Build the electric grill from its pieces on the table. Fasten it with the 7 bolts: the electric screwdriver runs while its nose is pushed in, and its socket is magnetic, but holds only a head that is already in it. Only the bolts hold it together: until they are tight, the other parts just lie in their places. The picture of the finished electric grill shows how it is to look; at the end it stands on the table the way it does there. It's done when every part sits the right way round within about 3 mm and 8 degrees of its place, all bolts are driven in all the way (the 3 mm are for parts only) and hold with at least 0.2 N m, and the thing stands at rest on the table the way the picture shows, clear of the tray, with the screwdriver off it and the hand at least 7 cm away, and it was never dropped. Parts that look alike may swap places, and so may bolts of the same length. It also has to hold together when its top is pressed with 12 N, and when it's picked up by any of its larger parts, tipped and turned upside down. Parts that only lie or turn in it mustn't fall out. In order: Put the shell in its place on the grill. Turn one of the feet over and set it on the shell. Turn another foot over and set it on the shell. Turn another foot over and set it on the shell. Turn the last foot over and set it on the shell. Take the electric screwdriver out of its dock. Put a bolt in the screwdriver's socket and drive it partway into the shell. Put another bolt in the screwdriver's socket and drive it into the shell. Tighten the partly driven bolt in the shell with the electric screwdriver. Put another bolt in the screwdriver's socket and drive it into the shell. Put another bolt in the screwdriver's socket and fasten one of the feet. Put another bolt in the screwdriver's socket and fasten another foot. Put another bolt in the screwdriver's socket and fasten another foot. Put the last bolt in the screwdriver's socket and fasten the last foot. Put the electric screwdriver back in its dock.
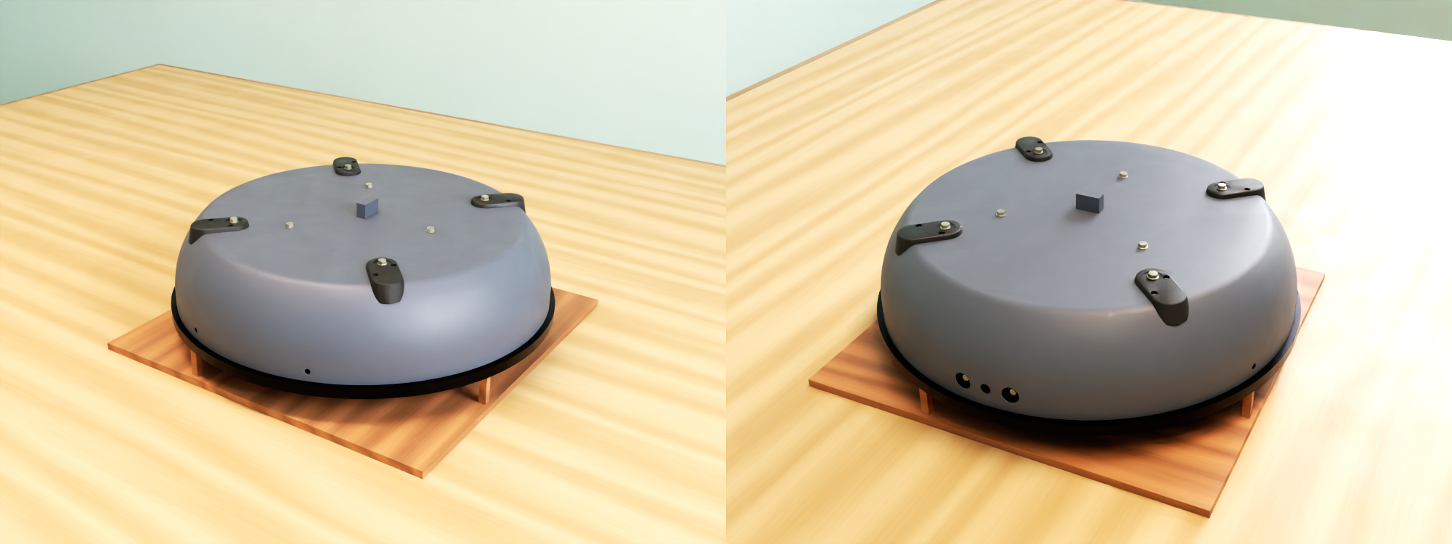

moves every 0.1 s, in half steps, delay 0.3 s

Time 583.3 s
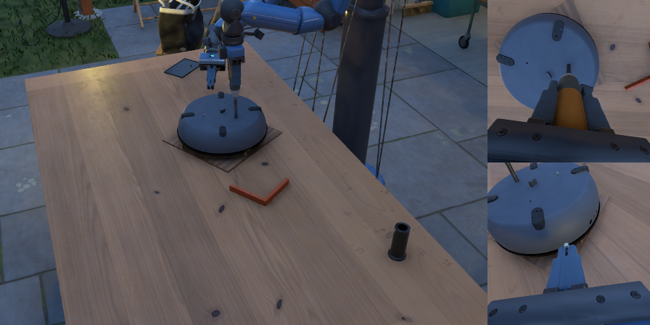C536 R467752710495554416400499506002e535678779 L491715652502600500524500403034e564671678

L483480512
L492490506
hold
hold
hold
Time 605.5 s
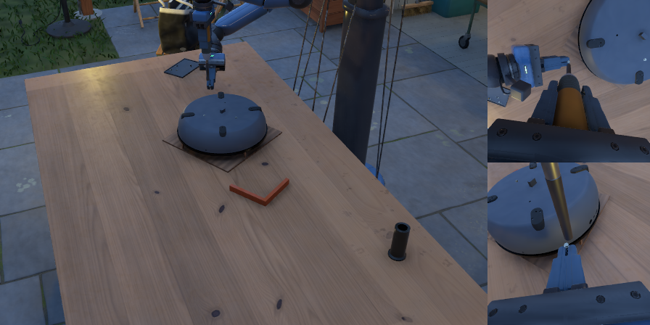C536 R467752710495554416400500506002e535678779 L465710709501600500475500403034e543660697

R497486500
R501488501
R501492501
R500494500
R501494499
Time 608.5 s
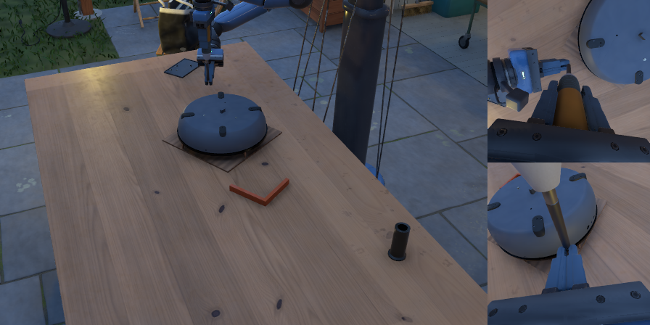C536 R465747710495554416400500506017e536678780 L465710709501600500475500403034e543660697

hold
hold
R501500501
R502496513500498503500
R503494528501496504500
R499496541505488518500 L503486497
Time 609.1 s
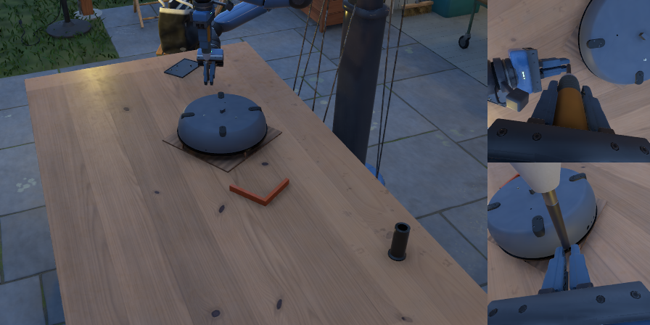C536 R465747710495554416400500506010e536678780 L465710709501600500475500403034e543660697

R492502548511476535500 L507474493
R487506551515468548500 L519480469
R485510553518462553500 L534494441
R487512551518458553500 L541502423
R484512548519456552500 L542502416
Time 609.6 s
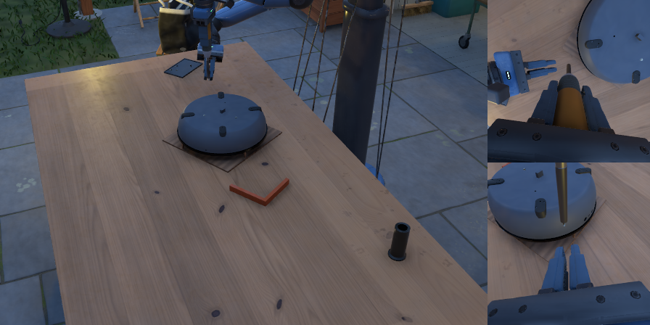C536 R464747721495559419404475488010e538678780 L467706705501600500475500403034e545661696

R482514547518456551500 L540504419
R482514550518454551500 L536506429
R483514553519452549500 L527504449
R484512554519450546500 L519502466
R484512554518448545500 L510500481
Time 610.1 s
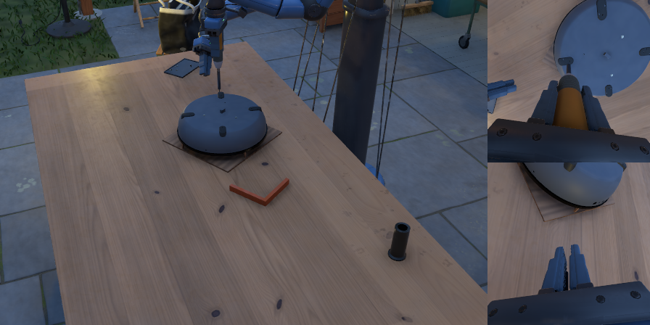C536 R460751735494570428440440447010e536678781 L478708684501600500475501403034e555668687

R484512554518446542500
R484512551519446541500
R482512550518446539500
R485514550516444538500
R485512553518442536500
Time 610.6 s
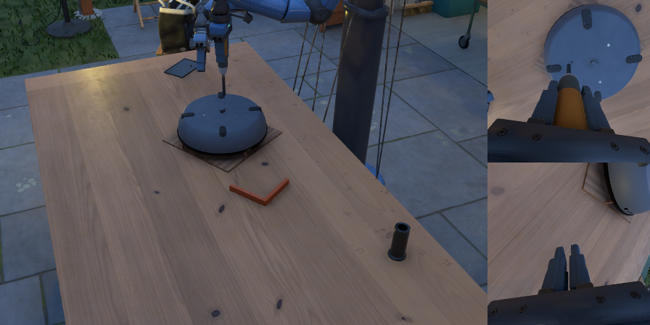C536 R455754749496578438496438422010e532677781 L481708679501600500475500403034e558669686

R487512554518440534500
R485512553516438532500
R484510554518438531500
R487510554516438529500
R487512554515436525500
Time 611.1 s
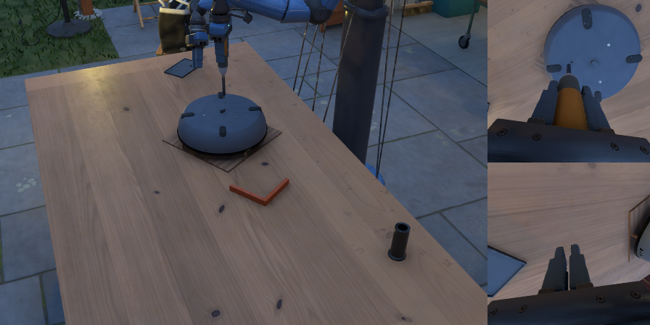C536 R451758765499587451563462432010e524676783 L481708679501600500475500403034e557669686

R485512555515436522500
R484510554513434521500
R484510554512434520500
R484510554512434517500
R485510553510436515500
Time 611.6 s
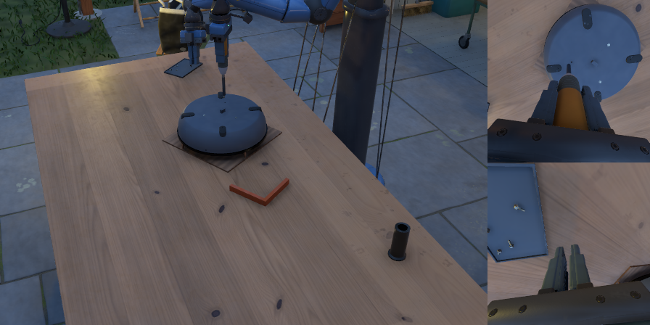C536 R446761780504593464598489481010e516674786 L481708679501600500475500403034e557669686

R488506541509448511500
R492504528506464506500
R496500516503482503500
R500500506501494501500
hold
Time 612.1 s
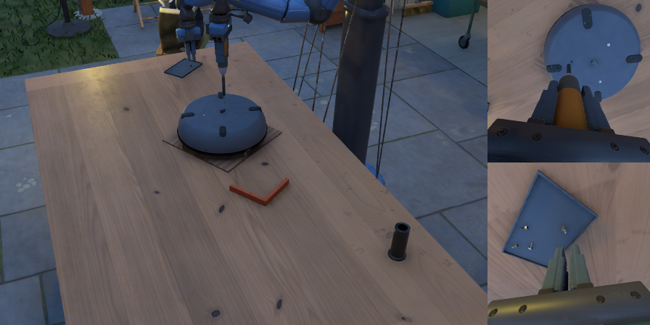C536 R443764791509596474595500530010e508672789 L481708679502600500475500403034e557669686

R501498499
hold
hold
hold
hold
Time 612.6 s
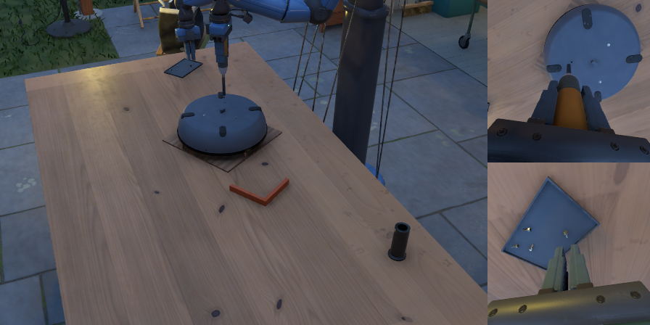C536 R443764793509597476594500535010e506671789 L481708679502600500475500403034e557669686

hold
hold
hold
hold
hold
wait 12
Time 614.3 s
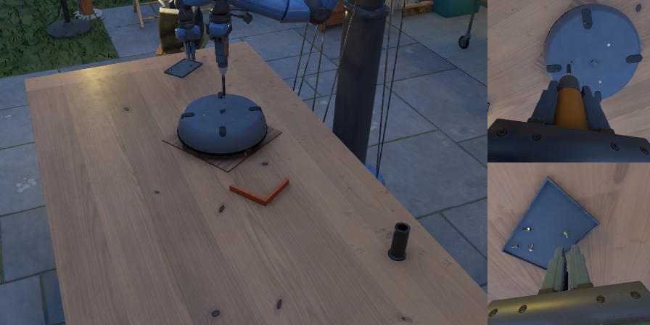C536 R443764793509597476594500535010e506671789 L481708679502600500475500403034e557669686

hold
hold
hold
hold
hold
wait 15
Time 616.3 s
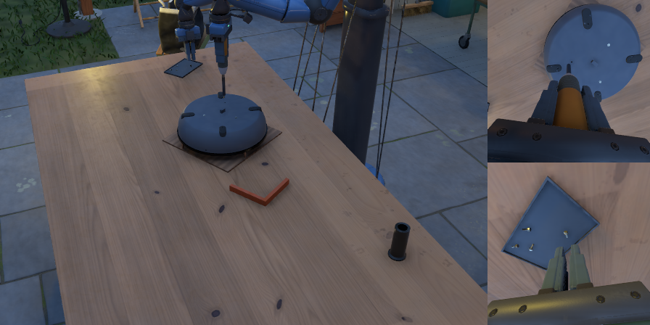C536 R443764793509597476594500535010e506671789 L481708679502600500475500403034e557669686

hold
hold
hold
hold
hold
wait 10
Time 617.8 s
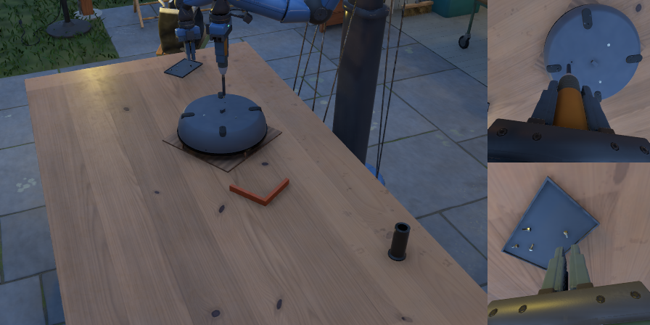C536 R443764793509597476594500535010e506671789 L481708679502600500475500403034e557669686

hold
hold
hold
hold
hold
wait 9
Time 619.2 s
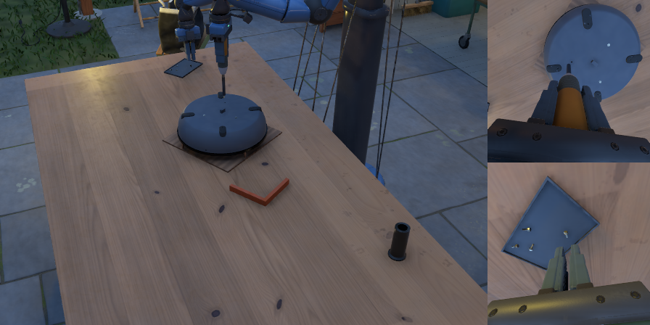C536 R443764793509597476594500535010e506671789 L481708679502600500475500403034e557669686

hold
hold
hold
hold
hold
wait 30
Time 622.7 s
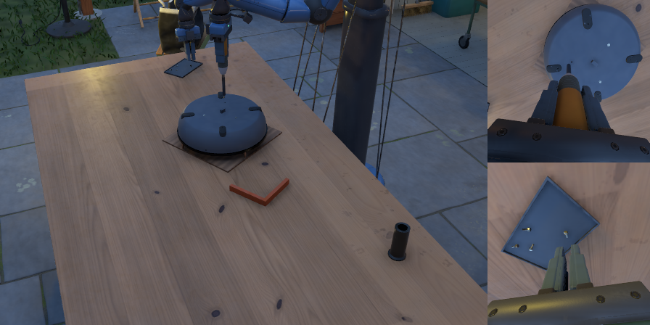C536 R443764793509597476594500535010e506671789 L481708679502600500475500403034e557669686

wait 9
L503502494
L504510487
L504512487
L503510494
L501506499
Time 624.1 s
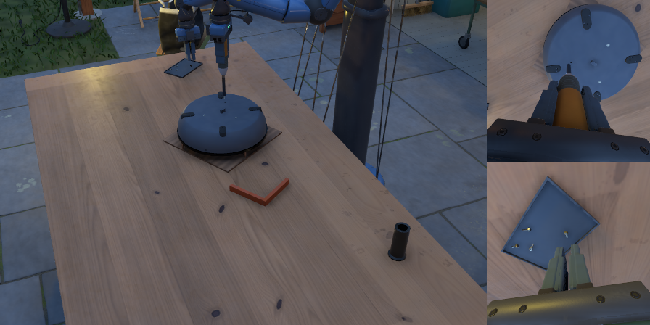C536 R443764793509597476594500535010e506671789 L481710678502600500475500403034e558669685

L500504500
L500504500
L500504500
hold
L501498501
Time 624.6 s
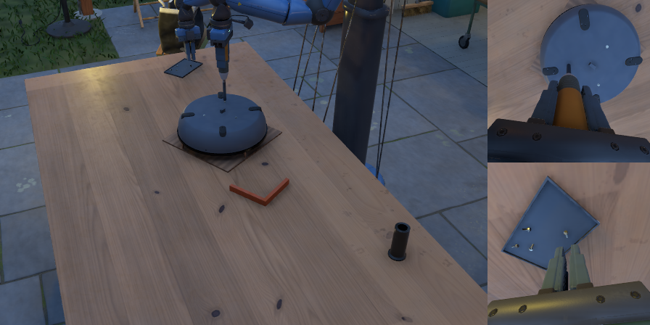C536 R443764793509597476594500535010e506671789 L481713677502600500475500403034e559669685

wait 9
L500498500
hold
hold
hold
hold
hold
hold
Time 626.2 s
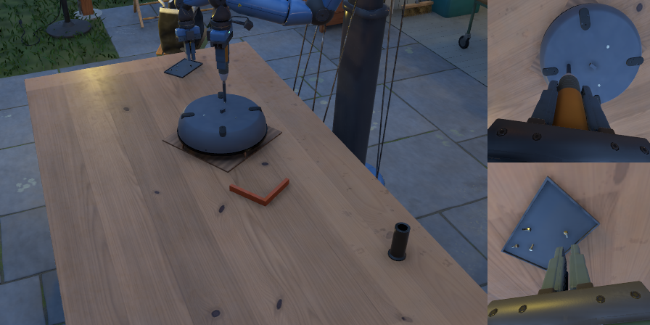C536 R443764793509597476594500535010e506671789 L481713677502600500475500403034e559669685

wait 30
R500502500497500500500
R501514499491500497500 L501500501
R501522499490500496500 L501502501
R500522500491500497500 L501504501
R500520500493502499500 L501504501
R500516500 L504504501
R500512500 L506504500
R503510500 L506504500
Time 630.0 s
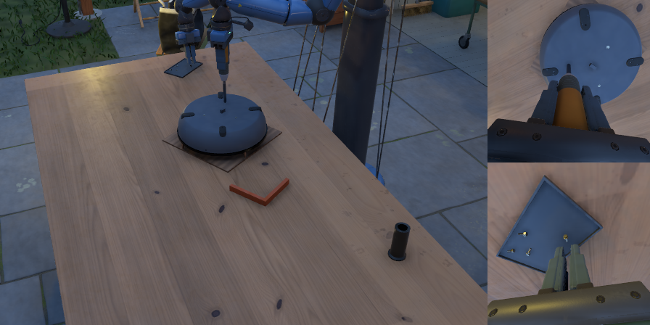C536 R443768792511594469594500535010e498667793 L481714677502600499475500403034e559669685

R500508500500500500490 L507504501
L507504501
R500502500
hold
L503504500
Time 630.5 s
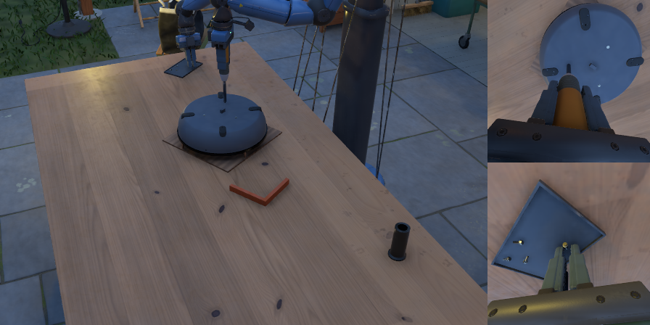C536 R443771792511594467594500534010e494664794 L482714677500600499475499403034e560670685

L497504500
L497506500
L499508501
R500498500 L500512500
R500488500 L500514500
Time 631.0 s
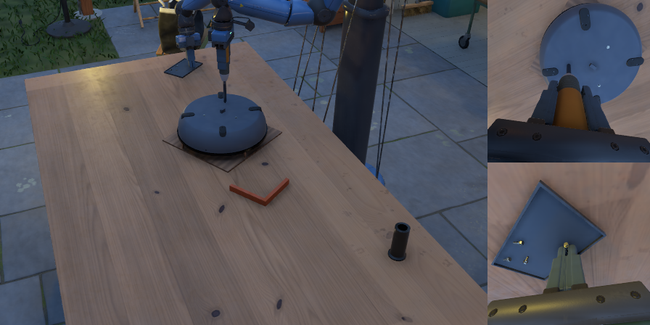C536 R443771792511594468594500534002e494664794 L482714677501600500475500403034e559670685

R499476499 L501514499
R501466493500506497500
R505464483499518496500
R511476463496540490500
R513488446494558483500
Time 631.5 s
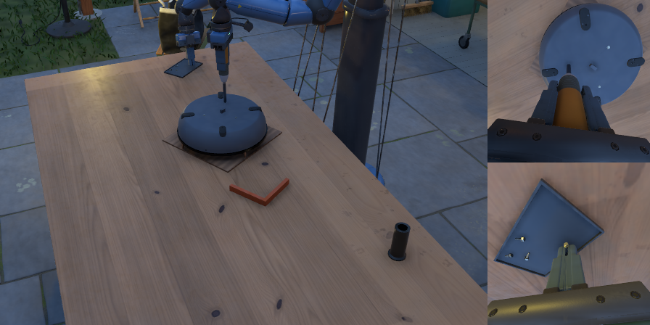C536 R443768792511594468594501533002e501668792 L481715677502600499475500403034e559669685

R513492440493564479500
R515492442490564479500
R515494442488564478500
R515494442488562475500
R515492442488560472500
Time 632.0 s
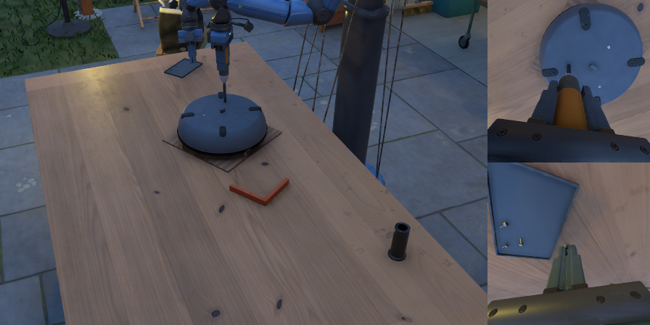C536 R446762780506591459598488488002e513673787 L481715677501600500475500403034e559669685

R515492442488560472500
R516492443488560469500
R516490443487558468500
R516490443485556466500
R517490445485556463500
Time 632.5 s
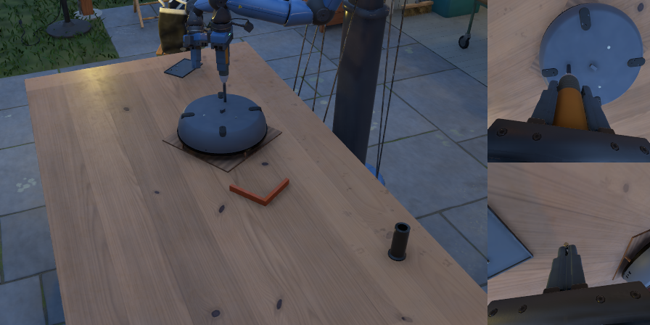C536 R450761766501586449574465442002e520676784 L481715677502600500475500403034e559670685

R515490447484556462500
R515494447485554461500
R516494446485552461500
R517492445485550458500
R516492446484550456500
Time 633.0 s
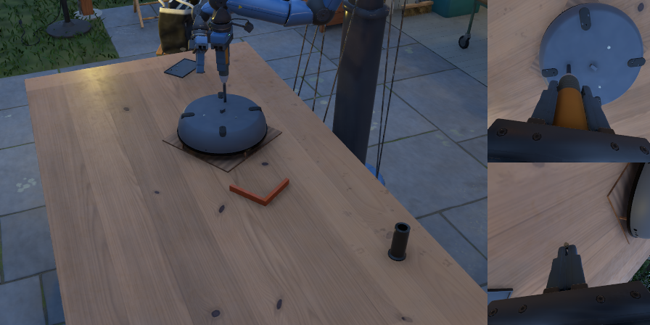C536 R455758749497577437512437423002e528677781 L481715677501600500475500403034e559670685

R517492447482548455500
R516492449484546454500
R515490447485544452500
R515490447484544451500
R516490449484544451500
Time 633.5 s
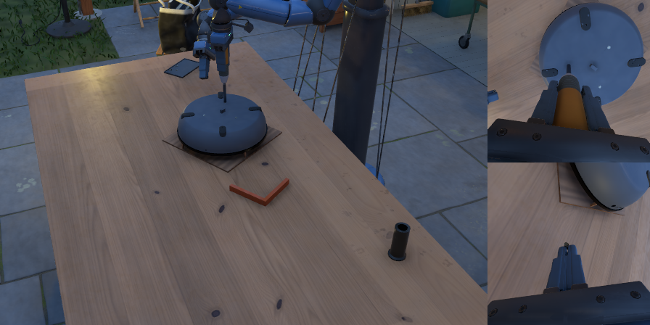C536 R460756734496569428450436442002e533678780 L481715677501600500475500403034e559670685

R517492447485542449500
R516492449485540447500
R515492450485538447500
R512492456485534452500
R509494467488526463500
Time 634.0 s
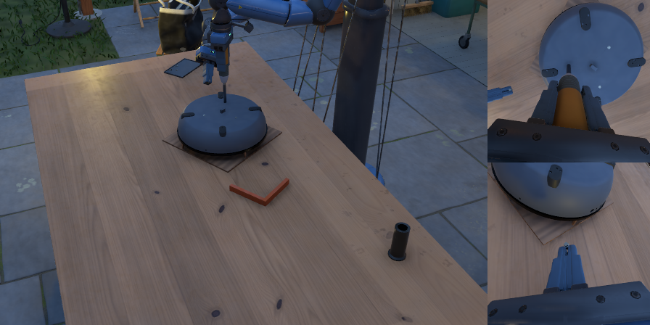C536 R465753719495560420408465480002e535678780 L481715677501600500475500403034e559670685

R507496479493516476500
R503498489497506489500
R500500497500502497500
R500500500
hold
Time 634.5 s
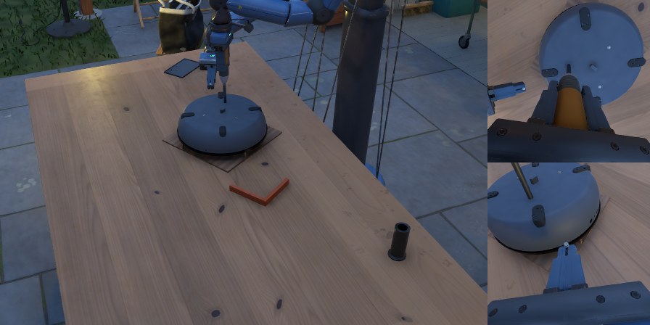C536 R468752710495553415400499505002e535678779 L481715677501600500475500403034e559670685

hold
hold
hold
hold
L501508501
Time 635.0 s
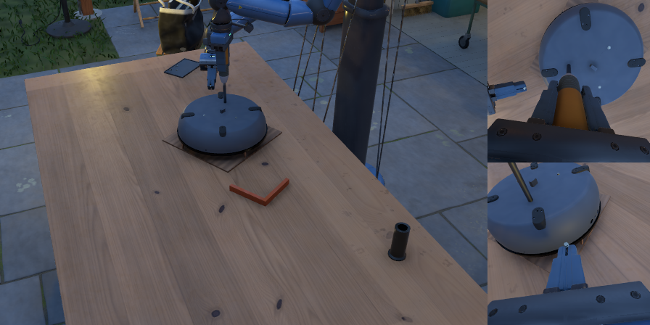C536 R468752710495553416400499506002e535678779 L481715677501600500476500403034e559670685

L500510500
hold
hold
hold
hold
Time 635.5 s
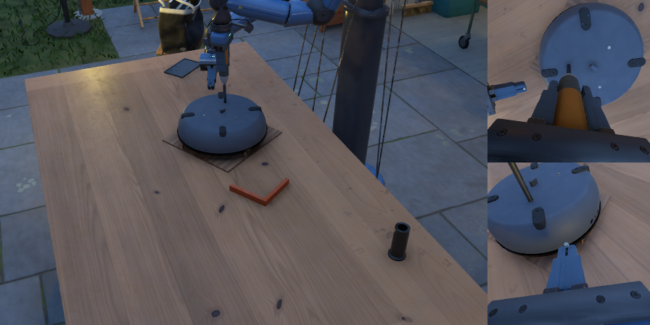C536 R468752710495553416400499506002e535678779 L481716677502600500475500403034e559669685

hold
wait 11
L501502501
L503492500
L500486503
L499478507
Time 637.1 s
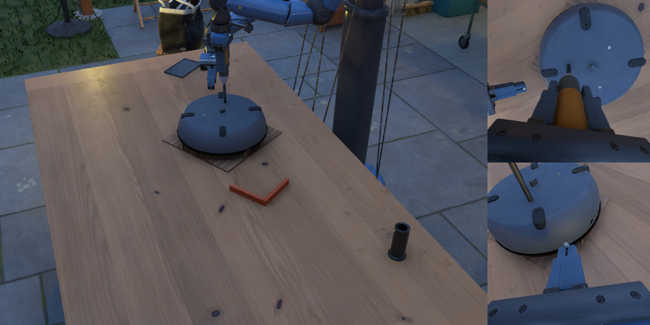C536 R468752710495553416400499506002e535678779 L481715677502600500475500403034e559670685

L497470514
L495474520
L496484518
hold
hold
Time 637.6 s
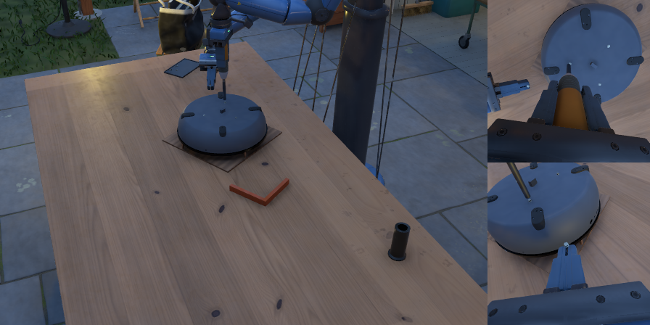C536 R467752710495553416400499506002e535678779 L481711679501600500475500403034e558669686

hold
hold
hold
L501496501
hold
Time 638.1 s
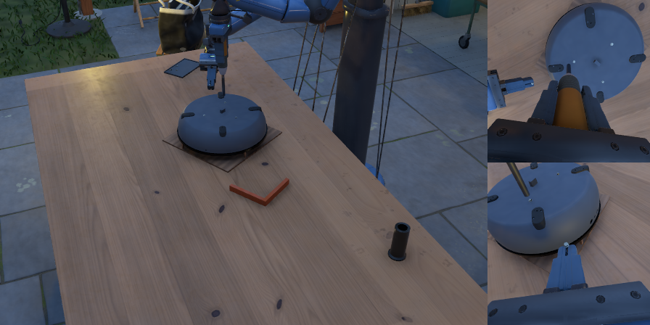C536 R467752710495553416400499506002e535678779 L480710681502600500475500403034e557669686

hold
L500498500
hold
hold
hold
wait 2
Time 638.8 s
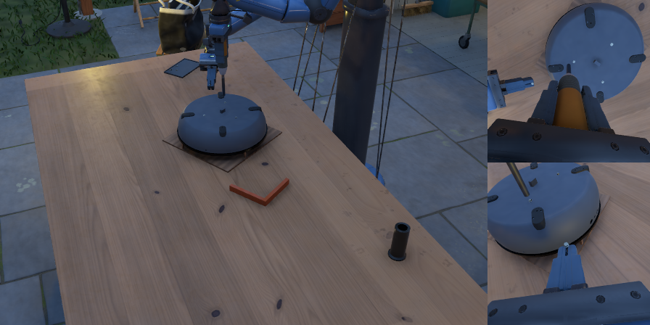C536 R467752710495553416400499506002e535678779 L480710681502600500475500403034e557669686

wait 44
R500500500503500500500 L497494509
R500498500506500500500 L490490521500498500500
L481486537500494500500
L473482554500492500500
L466484567500490500500
L463492576500488500500
L463500573500488500500
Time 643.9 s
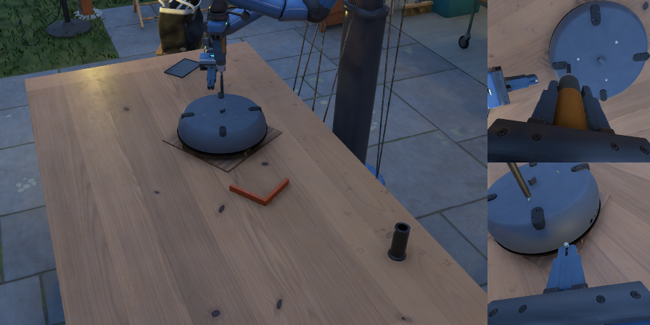C536 R467752710495556417400499506002e535678779 L477708686502600500478500402034e553667689

L467506563501490501500
L475508549501492501500
L486506531500494500500
L495502517
L497498506
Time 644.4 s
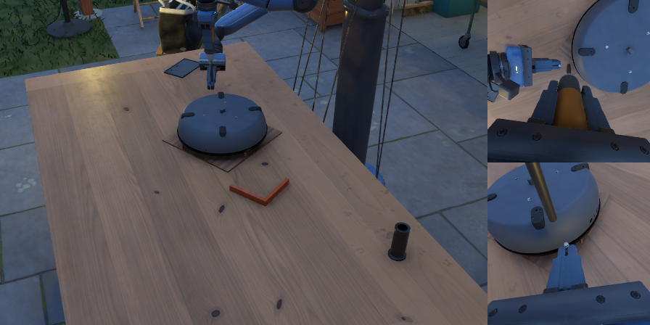C536 R467752710495555417400499506002e535678779 L467708705502600500488500401034e545661696

hold
hold
hold
hold
hold
hold
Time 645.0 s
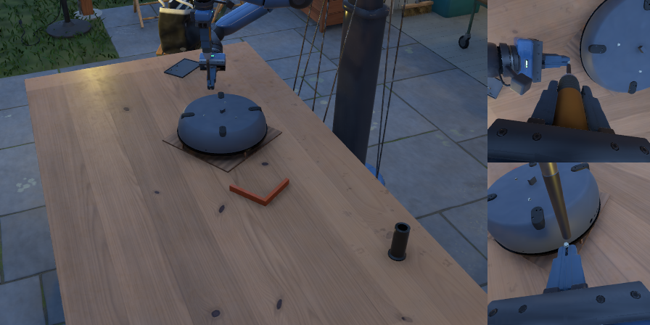C536 R467752710495555417400499506002e535678779 L466709709502600500490500400034e544660697

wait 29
R499496501
R496488501
R494482500
R499484499
R503486500
R501488501
R501492501
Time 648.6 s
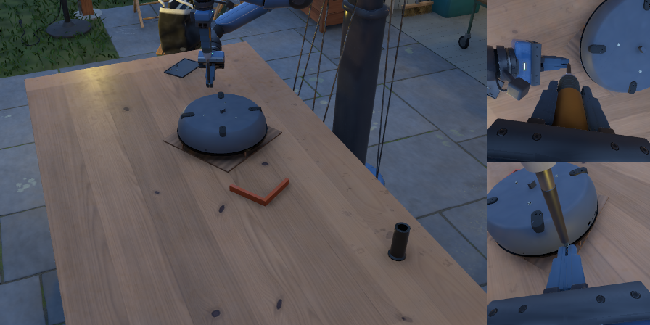C536 R466749710495556417400499506002e536678780 L466709709502600500490500400034e544660697

R500494500
hold
hold
hold
hold
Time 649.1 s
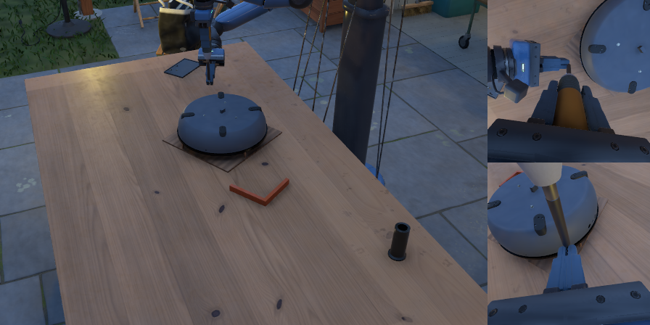C536 R466747710495556417400499506002e537678780 L466709708502600500490500400034e543660697

hold
hold
L501500501
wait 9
R500498500
R501502501
R501504501
hold
hold
R501498501
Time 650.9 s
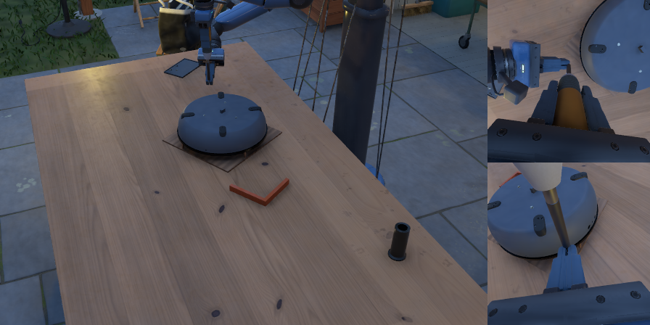C536 R466747710495555417400499506002e537678780 L466709709502600500490500400034e544661697

R501496501
hold
R501498499
hold
hold
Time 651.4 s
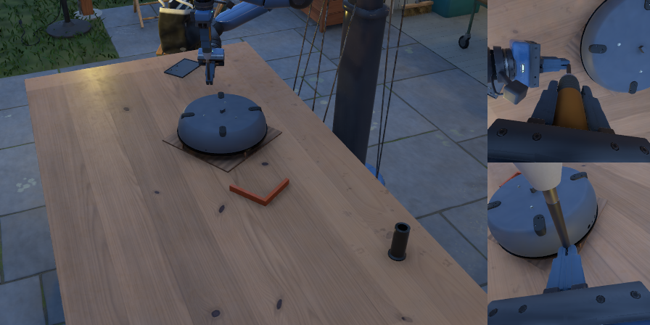C536 R466747710495555417400499506002e537678780 L466709709502600500490500400034e544660697

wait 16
R500500500500500500514
R501500501500500500508
R501500501
hold
hold
hold
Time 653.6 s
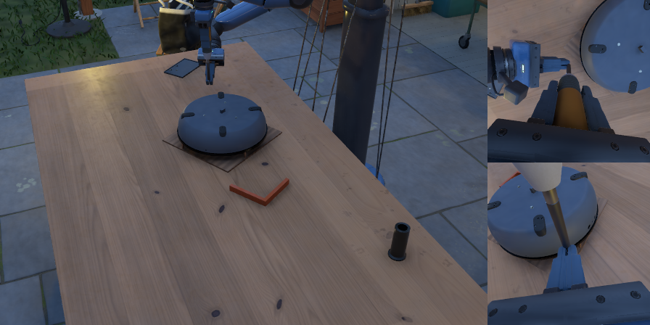C536 R466747710495556417400499506011e537678780 L466709709502600500490500400034e544660697

R501498504
R503494514
R503492523 L501492499
R502492521 L503480494
R502494516 L505478480
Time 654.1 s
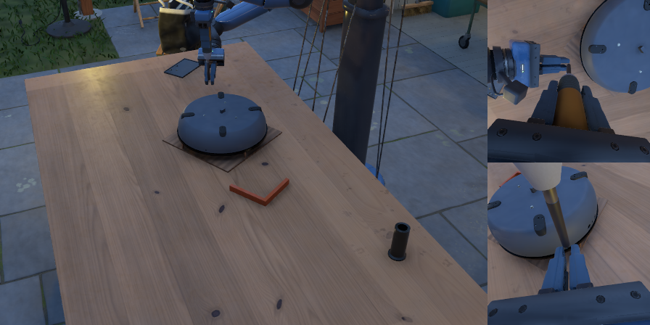C536 R466747710495556417400499506010e537678780 L466709709502600500490500400034e544660697

R502496507 L509488453
R500498503 L513498429
L515500415
R501500499 L518502409
L518502406
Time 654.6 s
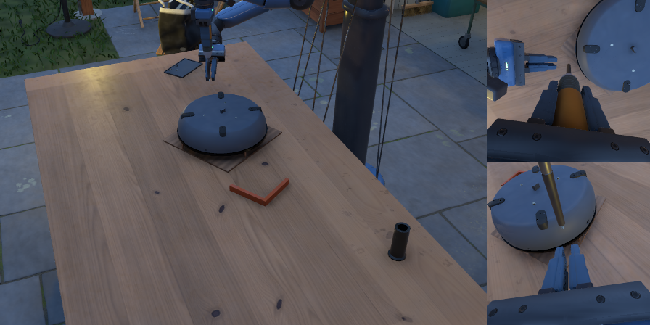C536 R467745715495555417400499506010e540678781 L467706701502600500490500400034e545662693

L518502409
L520502413
L520500413
L518502412
L518502412
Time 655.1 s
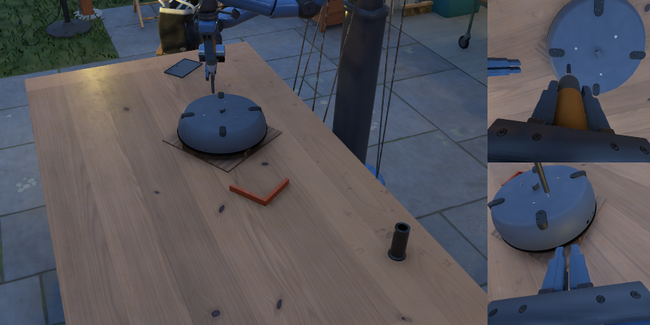C536 R467745715495556417400499506010e540678781 L472707676502600500490500400034e550664683

L520500411
L518500415
L516500423
L513500438
L511498457
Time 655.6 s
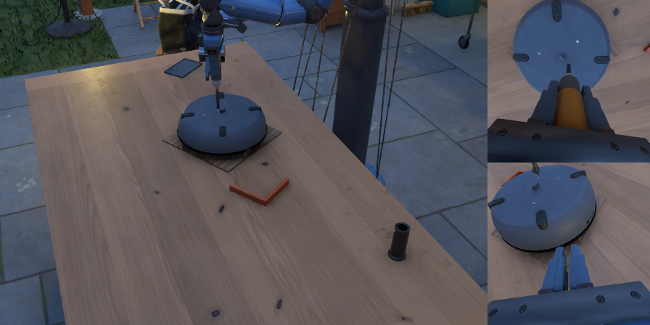C536 R467745715495556417400499506010e540678781 L477708654502600500490500400034e551665676

L507496476
hold
hold
hold
L501498501
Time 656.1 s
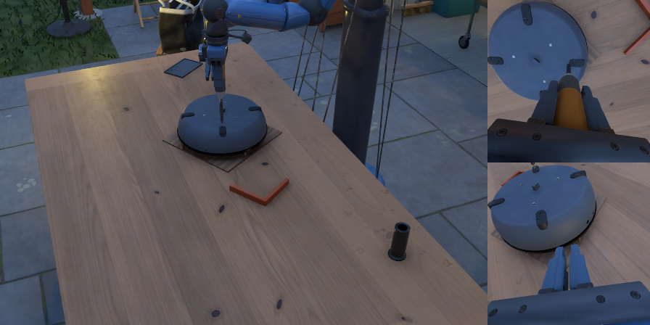C536 R467745715495556417400499506010e540678781 L480709638502600500490500400034e552663669

hold
hold
hold
hold
hold
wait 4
